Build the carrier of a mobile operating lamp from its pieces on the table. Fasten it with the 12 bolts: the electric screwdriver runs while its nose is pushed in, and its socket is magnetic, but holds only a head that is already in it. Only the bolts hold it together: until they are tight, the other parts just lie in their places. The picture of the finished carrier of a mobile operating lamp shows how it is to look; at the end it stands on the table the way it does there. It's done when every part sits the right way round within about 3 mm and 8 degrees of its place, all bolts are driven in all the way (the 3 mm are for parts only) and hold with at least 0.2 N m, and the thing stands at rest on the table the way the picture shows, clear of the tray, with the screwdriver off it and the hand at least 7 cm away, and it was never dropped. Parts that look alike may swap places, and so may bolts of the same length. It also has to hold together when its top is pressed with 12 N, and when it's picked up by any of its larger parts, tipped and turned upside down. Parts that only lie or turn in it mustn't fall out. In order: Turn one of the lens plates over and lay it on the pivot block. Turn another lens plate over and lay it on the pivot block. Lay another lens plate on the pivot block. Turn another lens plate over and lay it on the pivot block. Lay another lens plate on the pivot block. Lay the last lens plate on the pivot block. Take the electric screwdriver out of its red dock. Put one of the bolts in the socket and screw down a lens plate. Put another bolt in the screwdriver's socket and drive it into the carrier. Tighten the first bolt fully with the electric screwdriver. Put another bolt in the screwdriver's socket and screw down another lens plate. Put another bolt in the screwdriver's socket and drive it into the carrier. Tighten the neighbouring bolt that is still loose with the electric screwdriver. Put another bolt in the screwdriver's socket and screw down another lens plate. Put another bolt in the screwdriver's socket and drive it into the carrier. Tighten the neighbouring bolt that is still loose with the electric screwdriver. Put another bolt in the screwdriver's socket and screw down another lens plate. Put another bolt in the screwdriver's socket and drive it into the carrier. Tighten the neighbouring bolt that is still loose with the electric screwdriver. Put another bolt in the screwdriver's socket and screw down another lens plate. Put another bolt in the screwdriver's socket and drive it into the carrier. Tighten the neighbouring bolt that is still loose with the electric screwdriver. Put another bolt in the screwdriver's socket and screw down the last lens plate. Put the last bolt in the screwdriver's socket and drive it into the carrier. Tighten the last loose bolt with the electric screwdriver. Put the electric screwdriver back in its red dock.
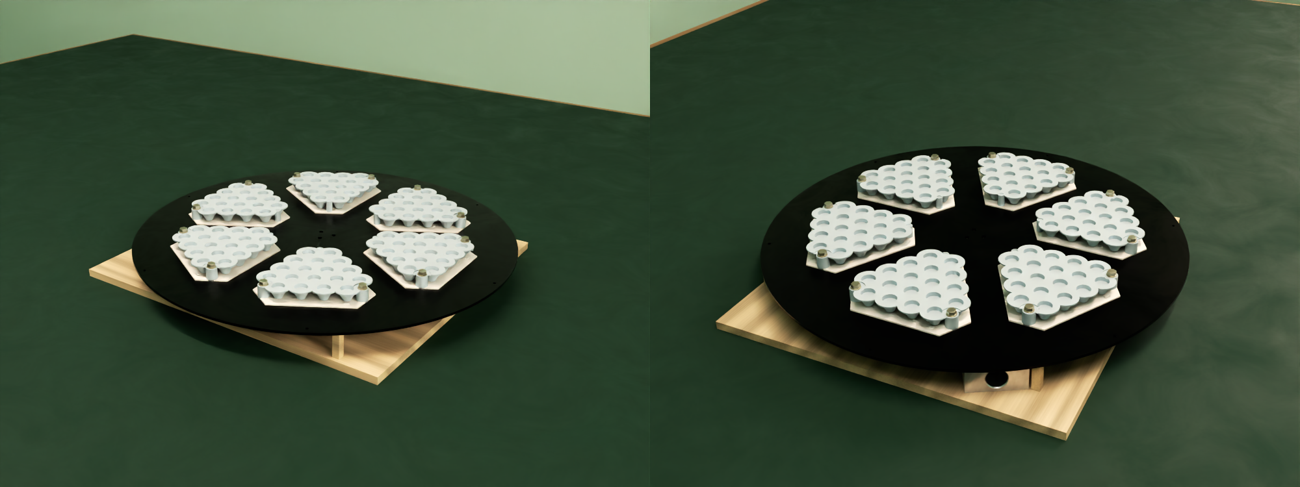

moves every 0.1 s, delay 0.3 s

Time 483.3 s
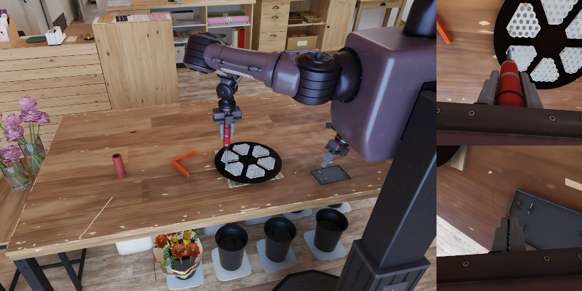C535 R611703507457590491570540559002e703604489 L507670515500600500598500521029e490562453

R484489509512483523500
R485489509513485523500
R485489509515487524500
R485488508516488524500
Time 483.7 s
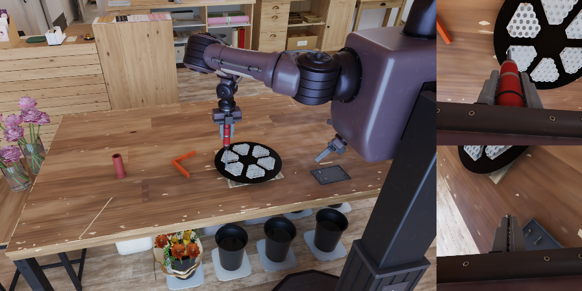C535 R604698511431571486533548581002e705604488 L507670515500600500598500521029e490562453

R487487509516490524500
R488487509516492524500
R489488507516493522500
R490489505514495518500
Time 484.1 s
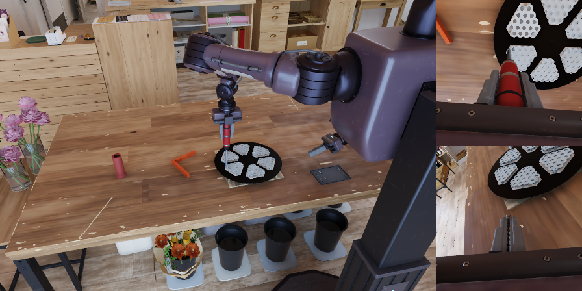C535 R596693516411542482495531595002e701608489 L507670515500600500598500521029e490562453

R492492504510498514500
R496495502506499509500 L501502498
hold
R500499500501500501500
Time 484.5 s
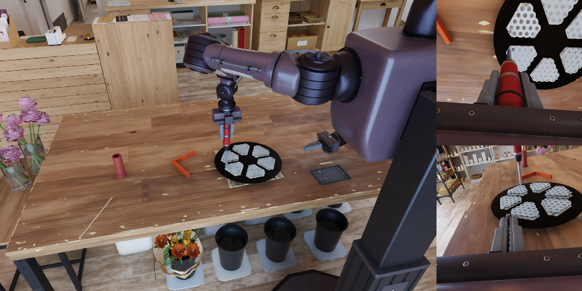C535 R592688520404518480480505598002e693613489 L507670515500600500598500521029e490562453

hold
hold
hold
hold
